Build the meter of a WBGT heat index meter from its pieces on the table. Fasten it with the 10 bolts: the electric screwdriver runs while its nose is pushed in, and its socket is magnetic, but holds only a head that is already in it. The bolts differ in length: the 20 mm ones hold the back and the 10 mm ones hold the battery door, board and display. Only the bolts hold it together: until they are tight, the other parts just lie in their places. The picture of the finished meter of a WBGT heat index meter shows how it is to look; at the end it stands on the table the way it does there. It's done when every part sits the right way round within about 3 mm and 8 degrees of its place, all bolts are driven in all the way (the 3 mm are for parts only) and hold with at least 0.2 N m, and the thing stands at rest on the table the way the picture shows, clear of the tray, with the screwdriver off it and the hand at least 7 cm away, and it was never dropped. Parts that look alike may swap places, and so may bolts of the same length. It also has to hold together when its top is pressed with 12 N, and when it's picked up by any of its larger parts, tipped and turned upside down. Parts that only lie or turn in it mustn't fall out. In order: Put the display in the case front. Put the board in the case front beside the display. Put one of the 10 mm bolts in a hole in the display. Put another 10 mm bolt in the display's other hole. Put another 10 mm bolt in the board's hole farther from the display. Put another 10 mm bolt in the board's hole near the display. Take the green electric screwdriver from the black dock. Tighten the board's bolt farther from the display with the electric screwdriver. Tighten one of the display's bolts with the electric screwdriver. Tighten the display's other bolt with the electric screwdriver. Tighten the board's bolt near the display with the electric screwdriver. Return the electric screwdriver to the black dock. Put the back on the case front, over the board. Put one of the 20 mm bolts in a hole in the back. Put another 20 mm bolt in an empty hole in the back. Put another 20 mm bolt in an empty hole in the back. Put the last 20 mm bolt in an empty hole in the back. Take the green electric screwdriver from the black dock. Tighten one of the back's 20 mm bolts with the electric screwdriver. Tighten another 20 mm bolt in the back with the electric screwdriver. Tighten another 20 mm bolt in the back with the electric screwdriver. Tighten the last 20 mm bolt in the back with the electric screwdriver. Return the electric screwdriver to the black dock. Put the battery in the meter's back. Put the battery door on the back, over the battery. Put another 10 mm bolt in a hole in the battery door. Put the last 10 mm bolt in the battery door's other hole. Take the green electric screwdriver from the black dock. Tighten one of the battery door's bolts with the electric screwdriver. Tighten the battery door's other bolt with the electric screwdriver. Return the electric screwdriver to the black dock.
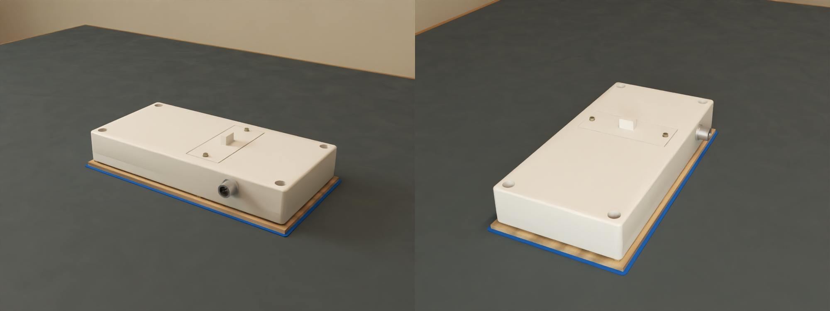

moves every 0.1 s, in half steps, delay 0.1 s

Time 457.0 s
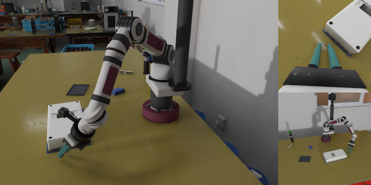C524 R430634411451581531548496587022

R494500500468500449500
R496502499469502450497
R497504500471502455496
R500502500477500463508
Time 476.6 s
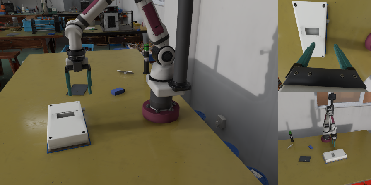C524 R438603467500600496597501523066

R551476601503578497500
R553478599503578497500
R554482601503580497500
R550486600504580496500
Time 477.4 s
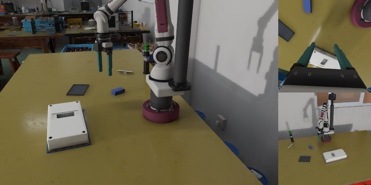C524 R460596510497600496563499422066

R553488602504576496500
R551492601504572496500
R551494601504570498500
R550494602503566503500
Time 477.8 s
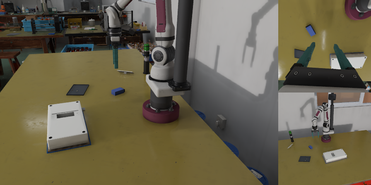C524 R471593531496600497514498401066

R552494604504562504500
R550496602506558508500
R549498601509554511500
R549498604510546512500
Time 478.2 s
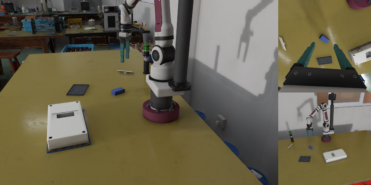C524 R482592551491600501469498405066

R550500605512536514500
R553502605513522515500
R553504605515510513500
R550506605515504513500
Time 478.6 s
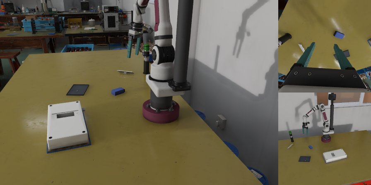C524 R493592572481598510446498416066

R549506604515502513500
R546506604515502516500
R545506606515500516500
R545508608515500513500
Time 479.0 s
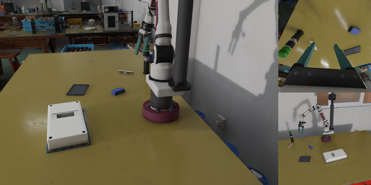C524 R502593594471594518445499417066

R545508608513500512500
R543510607513502512500
R540510604513502512500
R536512597510502509500
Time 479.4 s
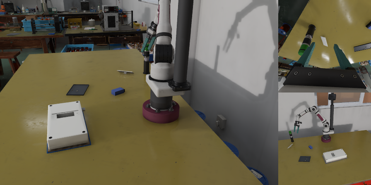C524 R511595615462589524445499416066

R529512584509502508500
R520510556
R510504531
R505502515
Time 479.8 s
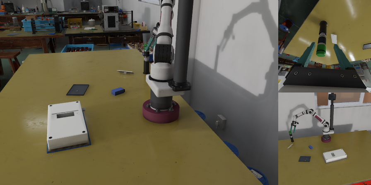C524 R517597632457586528445500417066

R502502507503500500500
hold
R500498500
hold
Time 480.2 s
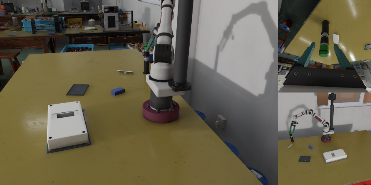C524 R517597634457585529445501417066

hold
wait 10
R497508503
R490520508
R485534511
